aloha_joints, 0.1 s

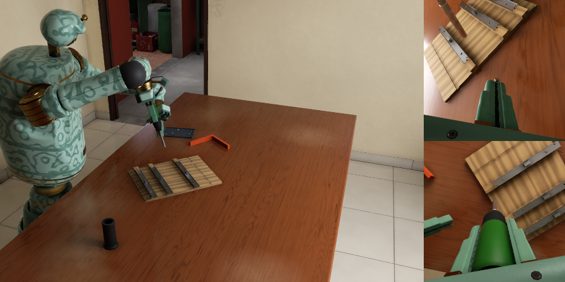R joints 121 5 -103 104 122 -96 127, 440 31 214, 25 -6 -97, 0 -100 6, 33. L joints 40 52 -43 110 114 -71 98, 455 145 82, 7 -76 -65, -70 43 -58, 2. Torso joints 262. Base. Camera 504 -1623 937, 9 89 -45, 100 -10 1
[0.700, 0.908, -0.746, 1.919, 1.984, -1.233, 1.715, 0.02, 2.112, 0.082, -1.792, 1.821, 2.126, -1.675, 2.217, 0.30, 0.262, 0.000, 0.000, 0.000]

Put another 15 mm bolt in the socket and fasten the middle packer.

[0.609, 0.887, -0.727, 1.942, 2.036, -1.084, 1.813, 0.00, 2.161, 0.100, -1.724, 1.782, 2.331, -1.707, 2.154, 0.00, 0.262, 0.000, 0.000, 0.000]
